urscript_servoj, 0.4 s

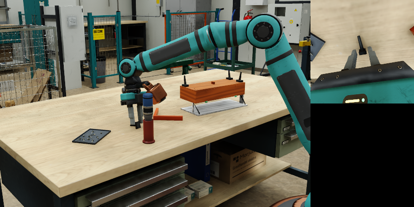R joints -35 23 88 10 78 -157, 665 472 30, -24 6 -97, 14 -99 -9, 33. Camera -587 1229 505, 80 -54 -26, -57 -82 -2
servoj([-0.6119, 0.4013, 1.5446, 0.1758, 1.3700, -2.7402])
rq_move(178)

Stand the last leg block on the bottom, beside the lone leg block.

servoj([-0.6120, 0.4027, 1.5445, 0.1756, 1.3702, -2.7399])
rq_move(254)
